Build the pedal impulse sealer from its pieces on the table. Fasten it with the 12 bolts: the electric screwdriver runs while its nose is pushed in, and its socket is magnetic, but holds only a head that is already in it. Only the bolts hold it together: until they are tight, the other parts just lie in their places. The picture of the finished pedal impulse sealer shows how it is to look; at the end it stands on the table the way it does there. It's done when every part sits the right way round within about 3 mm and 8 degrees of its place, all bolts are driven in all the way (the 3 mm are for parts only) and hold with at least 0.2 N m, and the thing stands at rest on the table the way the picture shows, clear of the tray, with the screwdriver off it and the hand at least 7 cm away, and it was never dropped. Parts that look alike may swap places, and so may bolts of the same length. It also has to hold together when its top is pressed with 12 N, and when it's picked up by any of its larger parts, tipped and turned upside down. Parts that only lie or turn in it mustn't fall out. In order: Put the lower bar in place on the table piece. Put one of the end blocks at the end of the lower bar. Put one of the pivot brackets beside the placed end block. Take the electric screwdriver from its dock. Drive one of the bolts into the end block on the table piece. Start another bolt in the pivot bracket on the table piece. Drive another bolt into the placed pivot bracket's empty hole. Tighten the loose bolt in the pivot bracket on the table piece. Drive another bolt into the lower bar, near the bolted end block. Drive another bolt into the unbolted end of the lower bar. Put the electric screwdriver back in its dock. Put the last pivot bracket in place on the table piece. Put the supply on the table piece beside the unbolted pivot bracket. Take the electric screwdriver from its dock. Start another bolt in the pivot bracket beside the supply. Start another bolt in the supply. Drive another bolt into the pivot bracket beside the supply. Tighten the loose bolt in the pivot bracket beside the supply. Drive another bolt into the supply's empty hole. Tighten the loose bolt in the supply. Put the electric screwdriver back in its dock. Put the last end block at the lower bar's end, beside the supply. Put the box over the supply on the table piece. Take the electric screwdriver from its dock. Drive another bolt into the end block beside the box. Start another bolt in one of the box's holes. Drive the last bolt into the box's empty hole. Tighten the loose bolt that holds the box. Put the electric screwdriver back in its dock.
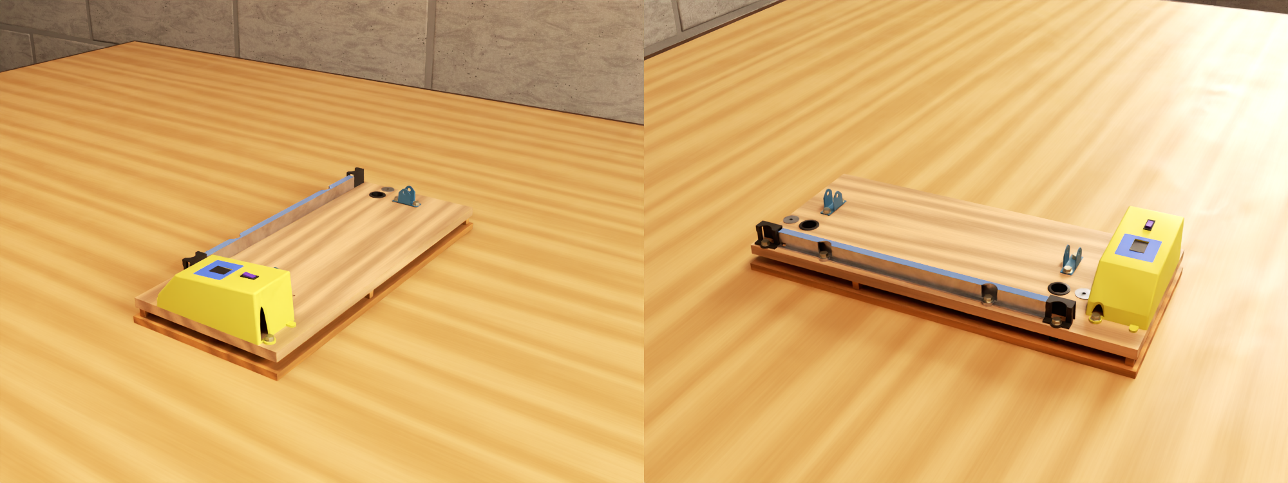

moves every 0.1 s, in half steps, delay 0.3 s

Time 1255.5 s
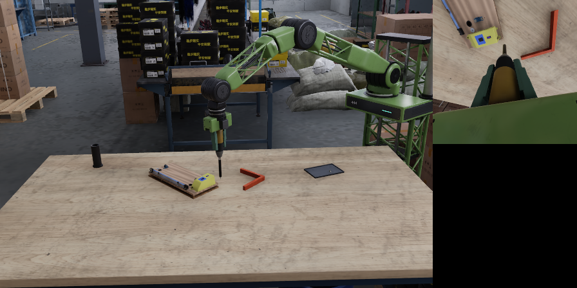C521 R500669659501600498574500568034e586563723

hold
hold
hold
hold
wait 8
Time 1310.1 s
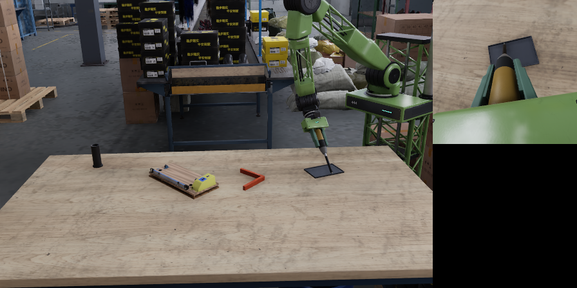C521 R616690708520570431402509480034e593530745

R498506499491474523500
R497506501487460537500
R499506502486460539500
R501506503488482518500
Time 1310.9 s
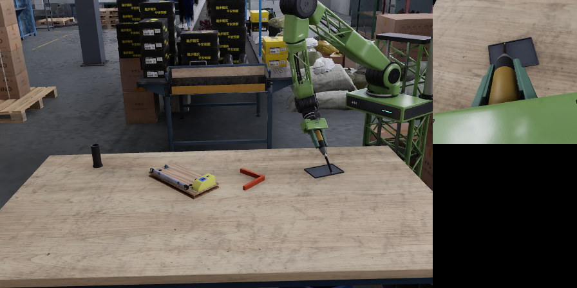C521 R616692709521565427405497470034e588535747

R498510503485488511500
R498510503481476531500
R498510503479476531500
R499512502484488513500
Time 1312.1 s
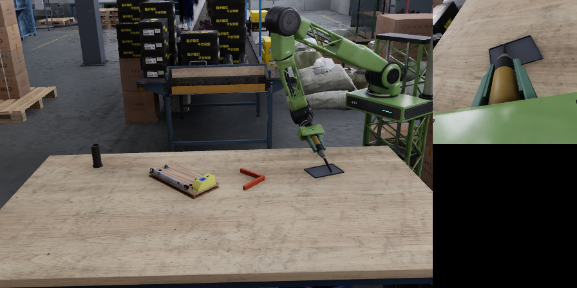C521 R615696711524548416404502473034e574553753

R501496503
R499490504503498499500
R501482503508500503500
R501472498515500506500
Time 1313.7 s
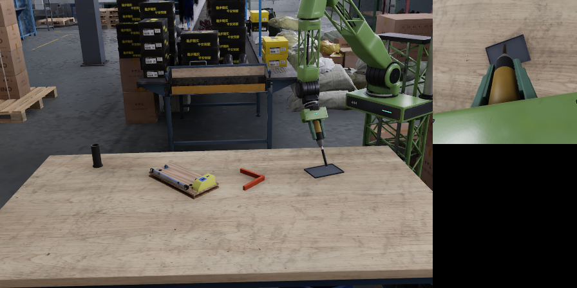C521 R612680705516582445404501473034e611512746

hold
hold
hold
hold
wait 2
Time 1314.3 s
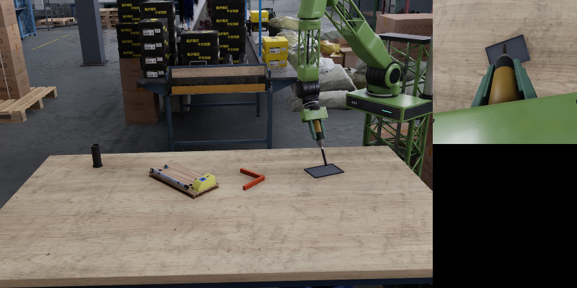C521 R611680705516582445404501473034e611512746

hold
hold
hold
hold
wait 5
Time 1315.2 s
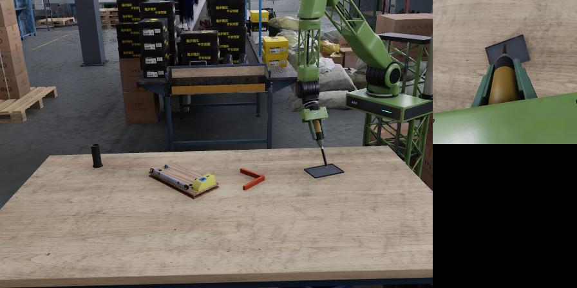C521 R611680705516582445404501473034e611512746

hold
hold
hold
hold
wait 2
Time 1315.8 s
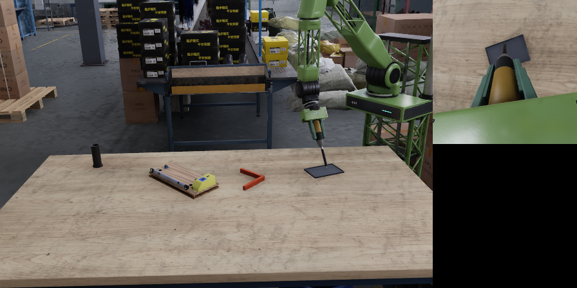C521 R611680705516582445404501473034e611512746

hold
hold
hold
hold
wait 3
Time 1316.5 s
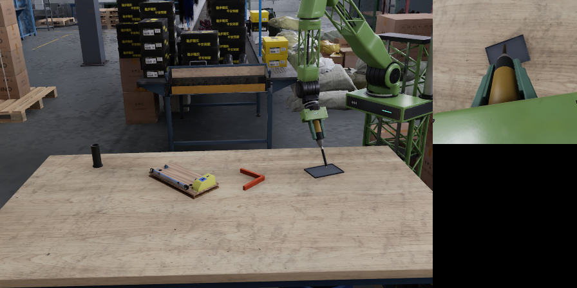C521 R611680705516582445404501473034e611512746

hold
hold
hold
hold
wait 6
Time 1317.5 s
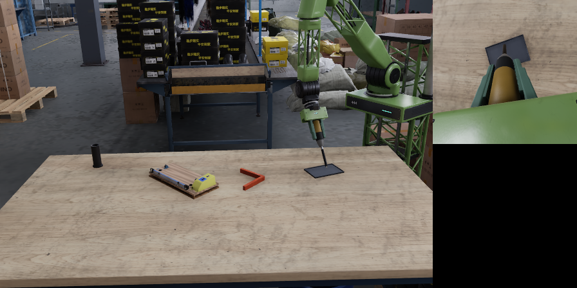C521 R611680705516582445404501473034e611512746

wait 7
R496492499
R488480499501500498500
R473470496503502499500
R450466492506502502500
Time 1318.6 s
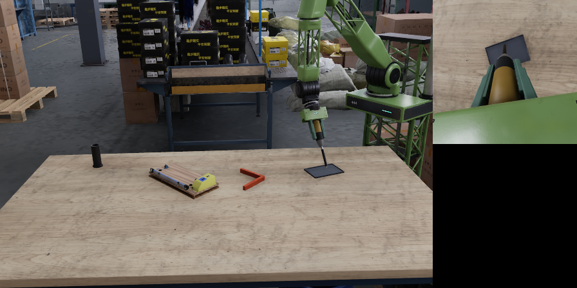C521 R611680705516582445404501473034e611511746

R432468490511502502500
R425470490515502503500
R423472489517502504500
R426472488515504506500
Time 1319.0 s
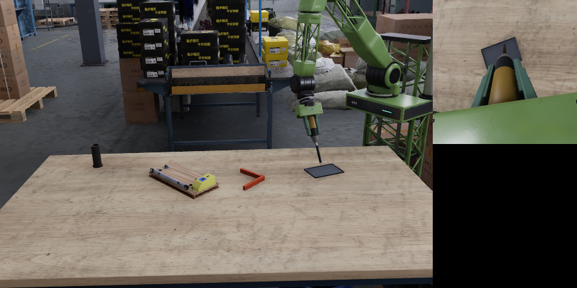C521 R599673704515586451403503475034e615506750

R429474490515504506500
R432474490517502504500
R433474488515502503500
R432474490515502503500
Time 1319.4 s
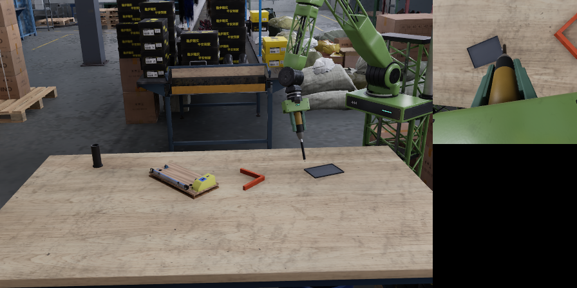C521 R584668702511591461403502477034e617503752

R427474489517504504500
R421472488518504505500
R417470487518502505500
R410466490518504505500
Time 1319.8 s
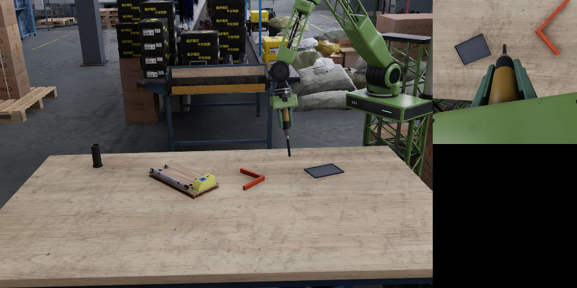C521 R569662700509596472402503479034e617504751

R406466489521504505500
R409468489521502505500
R413472489518502505500
R419470491517504504500
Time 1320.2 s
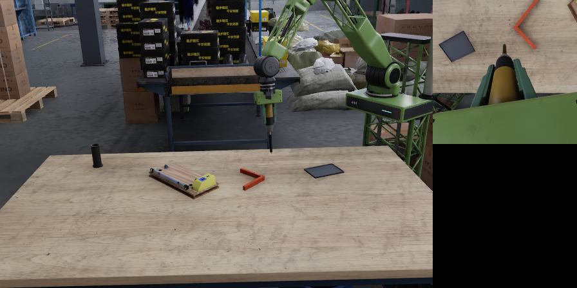C521 R546654697504599489402502482034e613508749

R431474492514502505500
R442480492509502504500
R458484493
R470488494503500499500
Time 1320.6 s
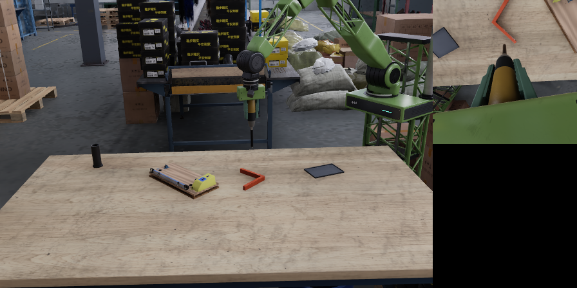C521 R530649696501600500401501484034e608515745

R483492496
hold
hold
hold
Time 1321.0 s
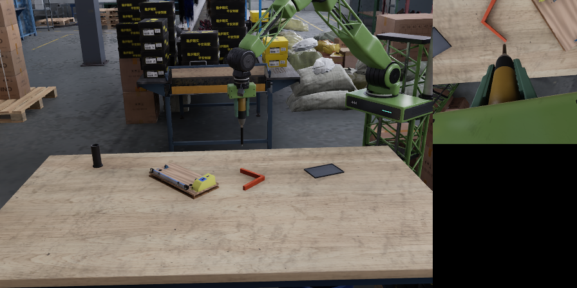C521 R523646695501600503401501485034e605518744

hold
B501499500
B505496502
B513492506
B522486509
B530479512
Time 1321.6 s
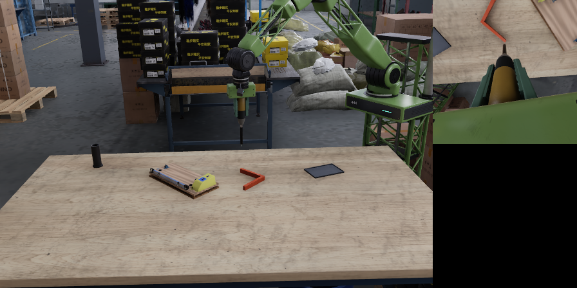C521 R523646695501600503401501485034e604518744

B537474515
B543470518
B547466520
B550463522
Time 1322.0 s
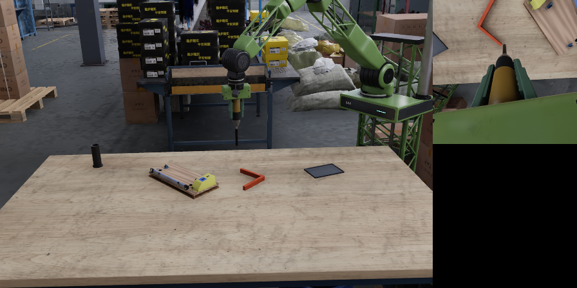C521 R512646688501600503402501481034e592518740

B552461523
B551459523
B550458522
B548459521
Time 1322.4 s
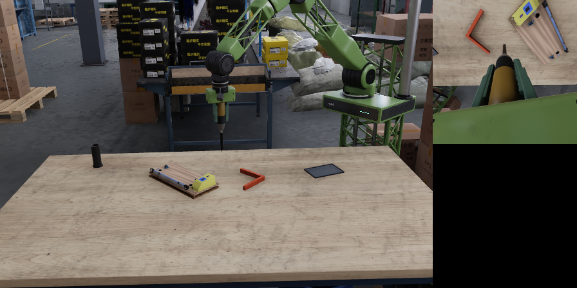C521 R497646676501600503403501475034e571518732

B544461520
B538465519
B532469516
B526474513
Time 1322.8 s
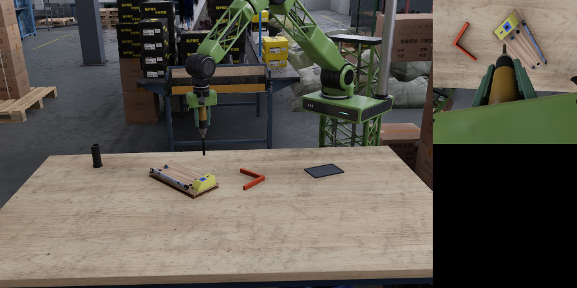C521 R479646664500600503405501469034e549518725

B520481510
B513488506
B505495502
hold
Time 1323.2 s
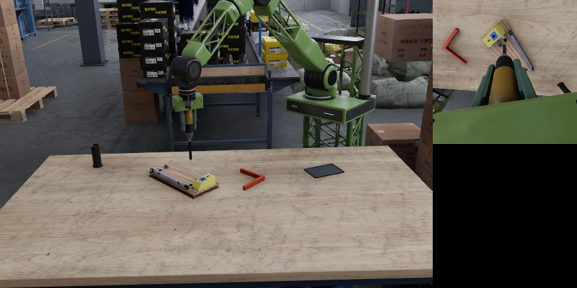C521 R467646656500600503407501464034e536518721

hold
hold
hold
hold
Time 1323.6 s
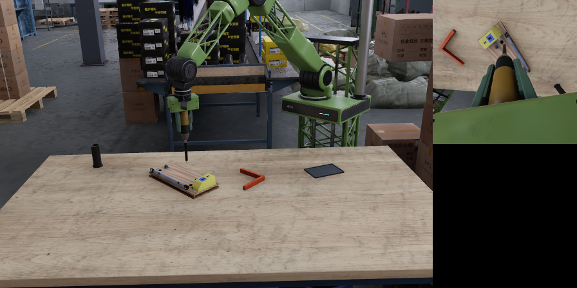C521 R466646655500600503407501464034e535518721

hold
hold
hold
hold
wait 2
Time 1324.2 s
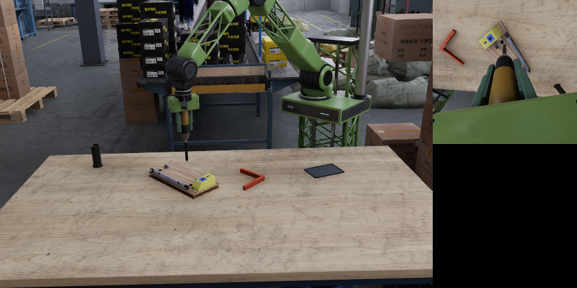C521 R466646655500600503407501464034e535518721

R500506500
R500520500
R500542500
R500562500
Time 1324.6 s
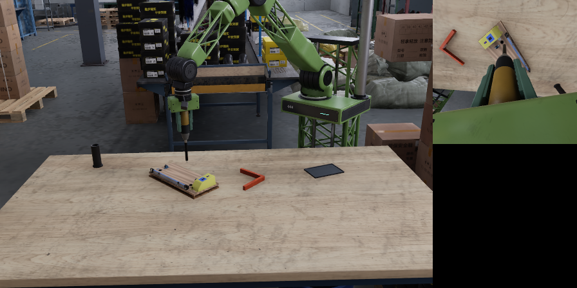C521 R466647655500600503407501464034e535518721

R499566502
R499558502
R499548502
R500536500
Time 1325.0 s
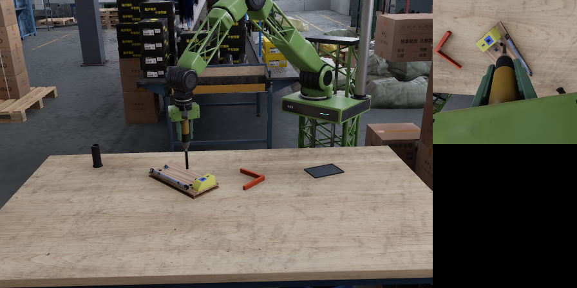C521 R466661655500600503407501464034e531524717

R500522500
hold
hold
hold
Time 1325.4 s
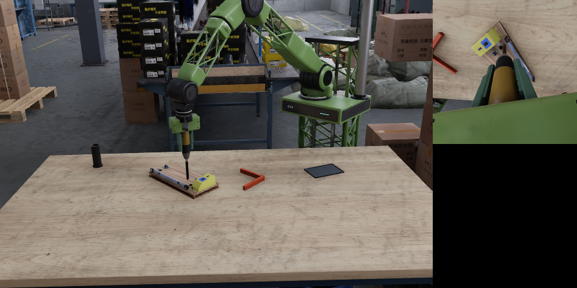C521 R466668655500600503407501464034e529529715

hold
hold
hold
hold
